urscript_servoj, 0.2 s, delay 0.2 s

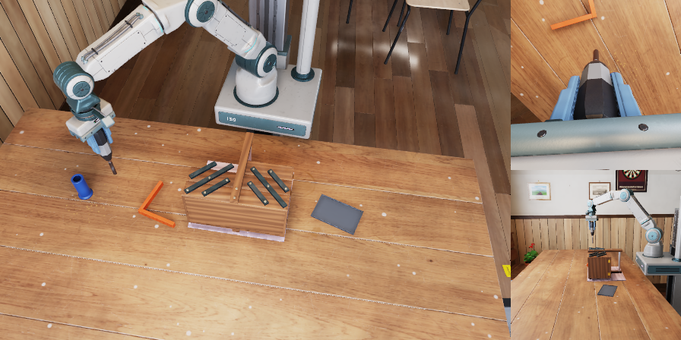R joints 28 33 -8 73 4 75 -105, 547 -320 1075, -1 0 -100, 93 -37 -1, 34. Torso joints 507. Base. Camera 1179 246 1937, -59 -13 -80, -22 98 0
servoj([0.4917, 0.5734, -0.1438, 1.2748, 0.0757, 1.3033, -1.8272])
rq_move(176)
set_torso([0.507])
set_base([0.000, 0.000, 0.0000])

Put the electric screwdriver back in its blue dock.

servoj([0.6682, 0.7513, -0.0836, 1.0462, 0.0554, 1.3490, -2.2090])
rq_move(199)
set_base([0.000, 0.000, 0.0002])
